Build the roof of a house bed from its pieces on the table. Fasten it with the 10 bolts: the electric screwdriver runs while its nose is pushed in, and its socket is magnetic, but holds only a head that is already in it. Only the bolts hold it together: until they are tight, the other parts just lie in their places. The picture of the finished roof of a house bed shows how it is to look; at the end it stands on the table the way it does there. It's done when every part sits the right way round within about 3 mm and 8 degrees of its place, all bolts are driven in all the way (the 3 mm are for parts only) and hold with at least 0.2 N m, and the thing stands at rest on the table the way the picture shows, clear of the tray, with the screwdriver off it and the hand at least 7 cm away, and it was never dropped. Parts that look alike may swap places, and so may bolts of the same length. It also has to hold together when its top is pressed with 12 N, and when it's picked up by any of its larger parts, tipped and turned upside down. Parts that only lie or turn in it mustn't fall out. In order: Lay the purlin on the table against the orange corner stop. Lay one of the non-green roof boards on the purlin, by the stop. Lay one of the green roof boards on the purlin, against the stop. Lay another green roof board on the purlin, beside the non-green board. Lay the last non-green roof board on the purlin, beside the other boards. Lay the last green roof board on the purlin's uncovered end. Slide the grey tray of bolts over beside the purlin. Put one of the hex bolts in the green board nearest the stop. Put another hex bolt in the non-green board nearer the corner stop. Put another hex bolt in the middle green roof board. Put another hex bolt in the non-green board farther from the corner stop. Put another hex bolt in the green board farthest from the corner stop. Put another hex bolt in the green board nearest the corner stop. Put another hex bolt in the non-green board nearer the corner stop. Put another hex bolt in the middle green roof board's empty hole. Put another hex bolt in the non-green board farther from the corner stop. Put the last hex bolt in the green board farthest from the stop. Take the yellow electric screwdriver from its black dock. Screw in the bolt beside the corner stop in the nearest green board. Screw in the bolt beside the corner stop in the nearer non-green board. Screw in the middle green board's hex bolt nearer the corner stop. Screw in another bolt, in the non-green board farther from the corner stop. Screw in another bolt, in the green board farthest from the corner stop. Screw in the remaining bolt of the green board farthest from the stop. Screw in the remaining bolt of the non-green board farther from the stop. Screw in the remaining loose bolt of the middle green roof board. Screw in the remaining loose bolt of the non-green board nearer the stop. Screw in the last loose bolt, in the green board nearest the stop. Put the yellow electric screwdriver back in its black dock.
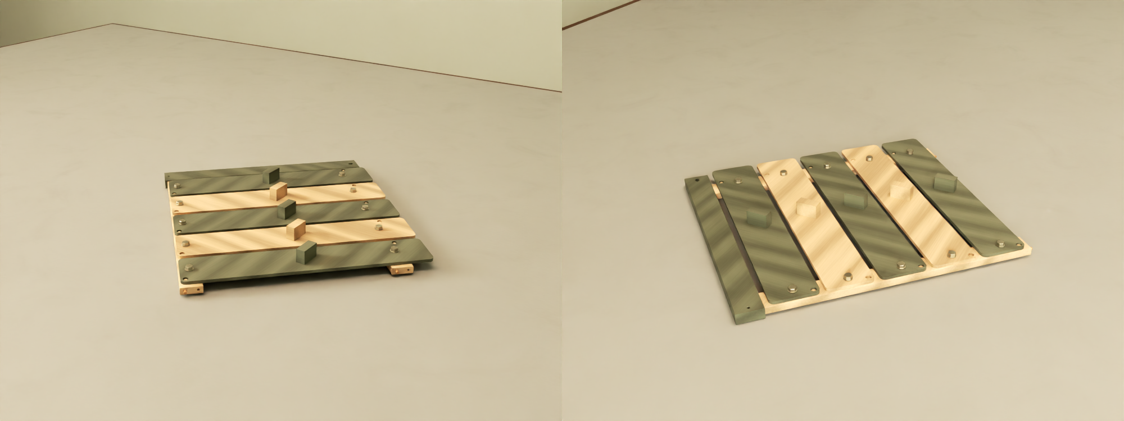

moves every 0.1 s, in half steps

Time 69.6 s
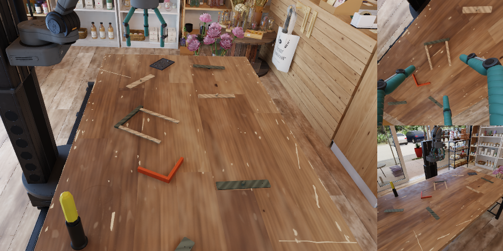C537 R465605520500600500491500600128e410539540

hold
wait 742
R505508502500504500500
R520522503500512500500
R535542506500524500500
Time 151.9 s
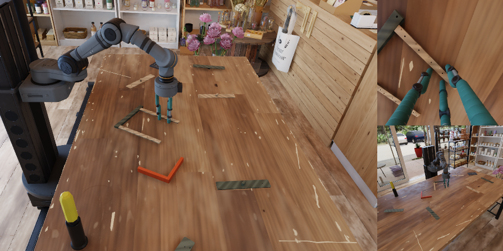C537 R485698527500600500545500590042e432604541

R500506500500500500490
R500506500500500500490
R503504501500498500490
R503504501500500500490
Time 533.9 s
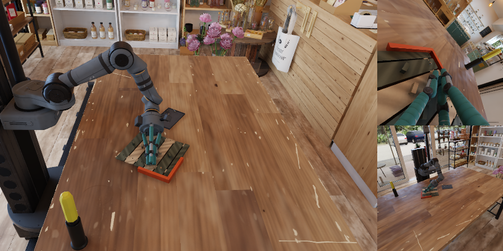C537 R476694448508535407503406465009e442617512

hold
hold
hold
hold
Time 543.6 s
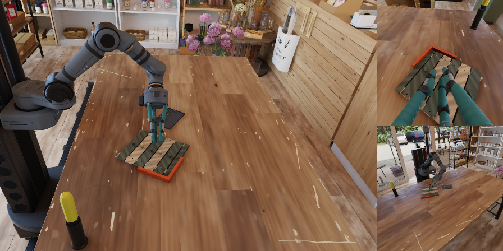C537 R479684471507566425429450450021e430600515

R512504560531542456500
R509502559530544459500
R507502558532544462500
R507502558533548464500
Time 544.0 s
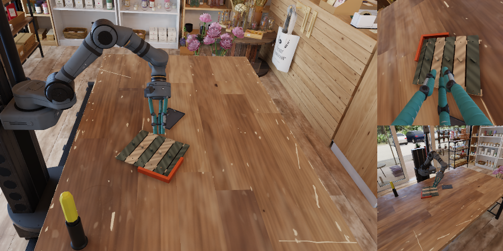C537 R481685485507580440405486471021e427597515

R508502560532550467500
R508502560531552469500
R509502559530552472500
R510502560531554474500
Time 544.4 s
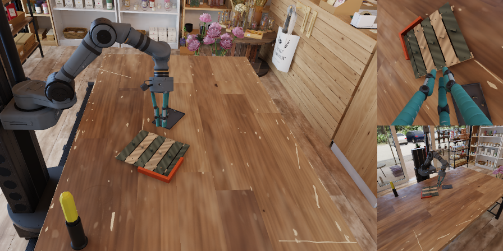C537 R483685498506590457401512512021e427596515

R510502563530556476500
R511502562531556481500
R511504562532556483500
R510504560531558485500e504508491
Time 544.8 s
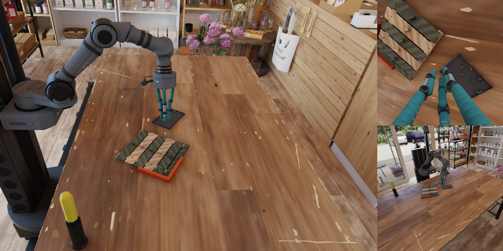C537 R486685513505597477419518556021e427597515

R507506555528556489500
R507514546526548493500
R506520536519536497500
R503522519511522499500
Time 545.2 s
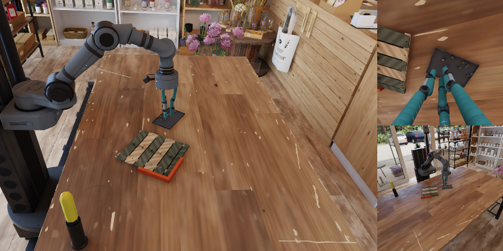C537 R487689522504600491443509582021e429599515

R500522509506510499500
R499516503
R500510500
R500508500
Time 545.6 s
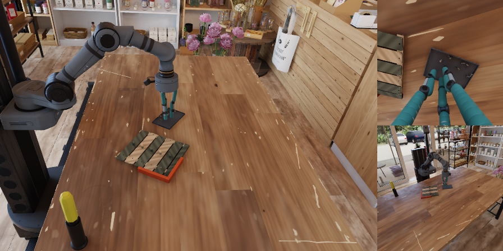C537 R487692523504600493445508583021e430600514

R500506500
hold
R503502501
R502502499
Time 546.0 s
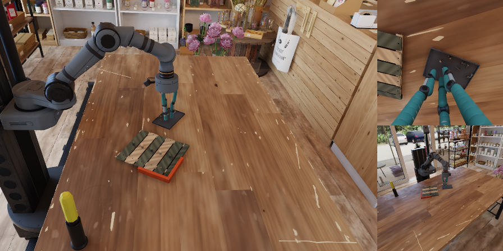C537 R488693523504600493445508583021e430600514

hold
hold
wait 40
R500502500
R498508501
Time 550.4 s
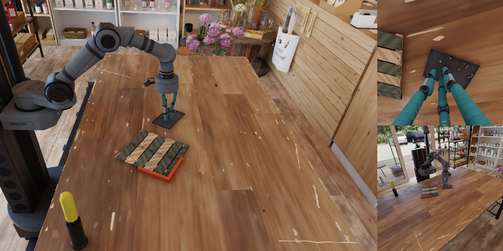C537 R488693523504600493445508583021e430600514

R498510501
R498510501
R497510499
R499508498
